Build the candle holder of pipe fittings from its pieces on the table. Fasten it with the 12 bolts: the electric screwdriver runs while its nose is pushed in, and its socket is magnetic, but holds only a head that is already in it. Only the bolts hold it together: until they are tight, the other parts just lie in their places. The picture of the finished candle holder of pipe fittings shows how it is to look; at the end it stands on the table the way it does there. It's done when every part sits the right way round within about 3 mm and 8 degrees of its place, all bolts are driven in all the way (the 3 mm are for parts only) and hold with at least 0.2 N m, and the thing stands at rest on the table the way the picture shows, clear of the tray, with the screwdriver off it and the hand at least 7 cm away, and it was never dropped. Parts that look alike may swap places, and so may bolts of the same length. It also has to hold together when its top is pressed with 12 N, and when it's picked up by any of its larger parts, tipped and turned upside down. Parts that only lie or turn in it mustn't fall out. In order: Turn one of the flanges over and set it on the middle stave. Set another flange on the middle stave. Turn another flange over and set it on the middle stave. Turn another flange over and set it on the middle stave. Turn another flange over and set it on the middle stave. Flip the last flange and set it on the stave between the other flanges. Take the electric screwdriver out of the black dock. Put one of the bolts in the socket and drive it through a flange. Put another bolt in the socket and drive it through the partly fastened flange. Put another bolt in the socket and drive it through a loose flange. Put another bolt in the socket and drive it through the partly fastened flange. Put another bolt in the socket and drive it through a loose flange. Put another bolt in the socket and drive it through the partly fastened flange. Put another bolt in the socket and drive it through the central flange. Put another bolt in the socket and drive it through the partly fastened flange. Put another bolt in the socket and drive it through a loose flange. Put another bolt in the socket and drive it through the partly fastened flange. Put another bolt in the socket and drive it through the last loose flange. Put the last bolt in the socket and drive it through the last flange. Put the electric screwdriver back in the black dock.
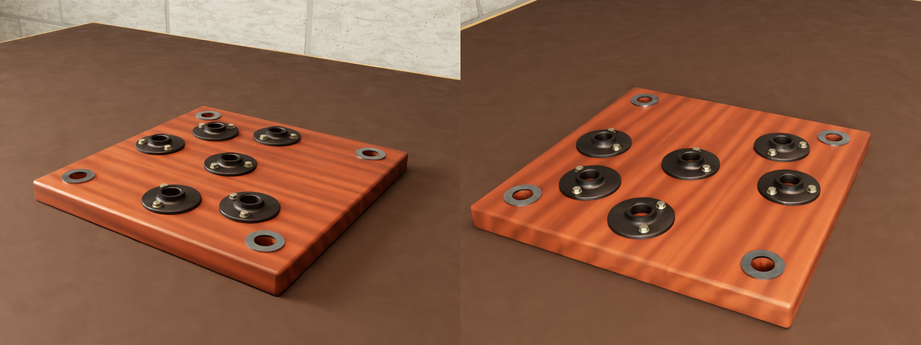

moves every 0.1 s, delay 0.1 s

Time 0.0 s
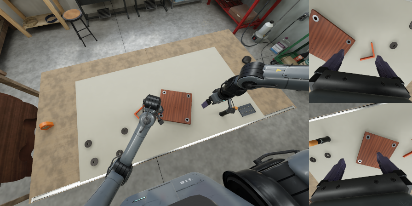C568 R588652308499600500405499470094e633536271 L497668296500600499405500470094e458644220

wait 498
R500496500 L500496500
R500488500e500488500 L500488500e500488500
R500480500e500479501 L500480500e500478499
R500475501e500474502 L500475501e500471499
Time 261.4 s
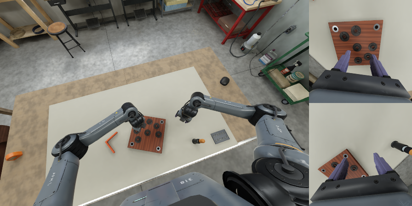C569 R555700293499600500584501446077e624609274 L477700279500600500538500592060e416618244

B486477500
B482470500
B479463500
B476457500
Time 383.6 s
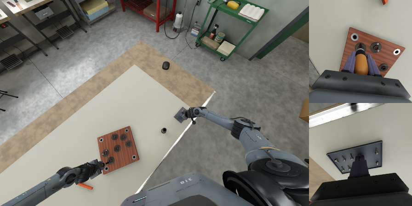C568 R570758313485598515428500430003e611633263 L404723210499600500450499587031e370591184

L501504499
L501505499
hold
R499499499
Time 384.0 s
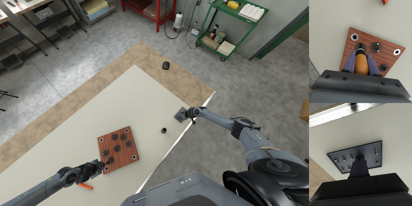C568 R570758313485598515428500430003e611633263 L404723210498600500450499587031e370591184

R499495499 L500506499
R501488501
R502484501
R501483500 L501506499
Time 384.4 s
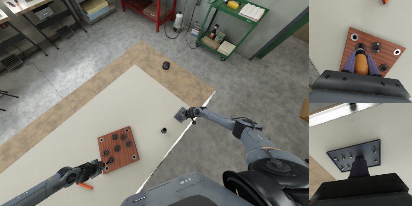C569 R569756313485598515428500430003e613632263 L404723210499600500450500587031e370591184

R500485499
R501488499 L500506499
R501492499
R501497500
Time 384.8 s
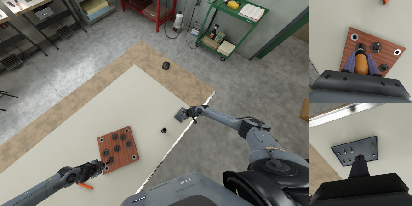C568 R569749313485598515428500430003e618628263 L404724210499600500450500587031e370591184

hold
hold
hold
hold
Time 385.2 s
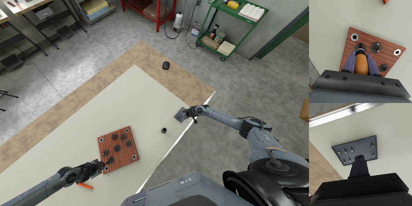C568 R569748313485598515428499430003e618628263 L404724210499600500450500587031e370591184

hold
hold
hold
hold
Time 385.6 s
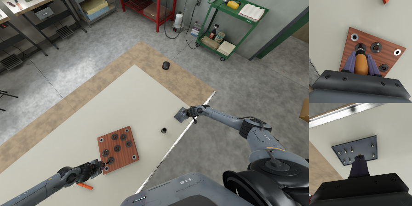C568 R569748313485598515428499430003e618628263 L404724210499600500450500587031e370591184

hold
hold
hold
hold
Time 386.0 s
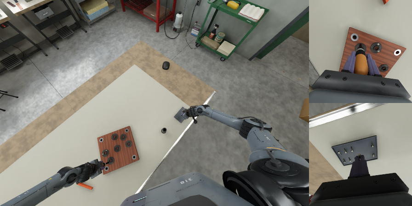C568 R569748313485598515428499430003e618628263 L404724210499600500450500587031e370591184

hold
hold
hold
hold
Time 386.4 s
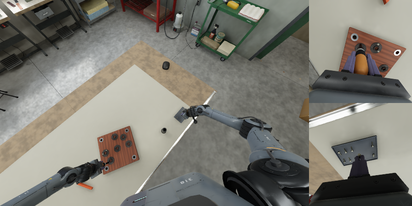C568 R569748313485598515428499430003e618628263 L404724210499600500450499587031e370591184

hold
hold
hold
hold
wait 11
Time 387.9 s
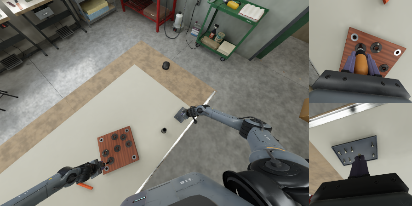C568 R569748313485598515428499430003e618628263 L404724210499600500450500587031e370591184

R498499499501496500500 L500501499
R493497497503491500500 L500498499
R486495493507483501500e507494501 L502493500
R479493489510474502500 L506488502501500500500
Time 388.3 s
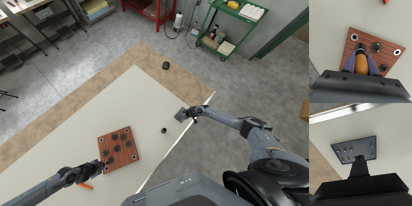C568 R568748313484597516433501426003e619628263 L404723210499600500450500587031e370591184

R472490486513466501500 L514481508
R467488485517462501500 L519478515501500499500
R466487484519461500500 L527478522502500499500
R467488483520461499500 L535480524502500499500
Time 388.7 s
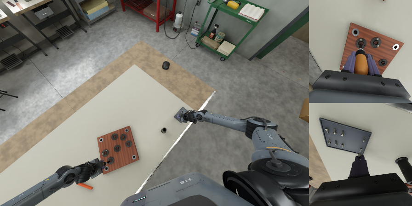C569 R556743307472593524476518405003e623624263 L409716214499600501450498587031e369588183

R467487484522462498500 L539480527502500499500
R467486484524463497500 L540479528502500499500
R467486484526464495500 L539479528502500498500
R467486483527465494500e493505502 L538480528503500498500
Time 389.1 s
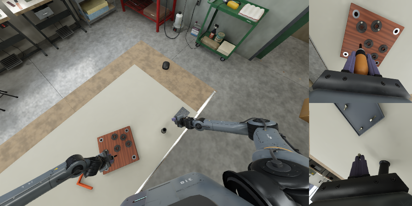C568 R542737299458584534531548418003e623624262 L426707225501600505450496587031e370592193

R465487484528466494500 L539480528503500499500
R466488485529468493500 L540480527502500499500e516510550
R467491485531469492500 L540480527502500499500
R466494485532470491500 L539482528502500499500
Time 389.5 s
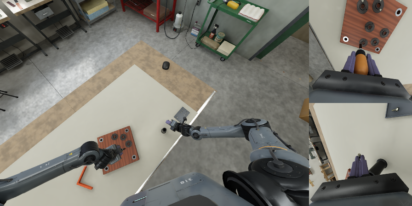C569 R527731292446573543567568470003e619628263 L444698238503600509450494586031e375597211

R466498483533472490500 L541485527502500499500
R467501482534474489500 L541489527503500499500e532507547
R468501482535476488500 L542494528503500498500
R468500484535477488500 L542498529503500498500
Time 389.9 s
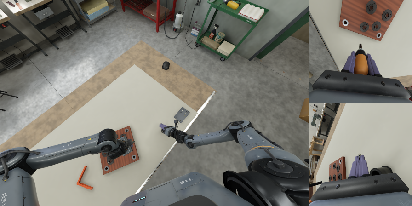C568 R512730285436558550576555534003e608636261 L462692250505599512450492586031e387601233

R470501485533480488500 L543499529503500499500
R474501488530484489500 L543499528503500499500e539506532
R480501491522489492500 L539500525502500498500
R486501494514493495500 L533500521502500498500
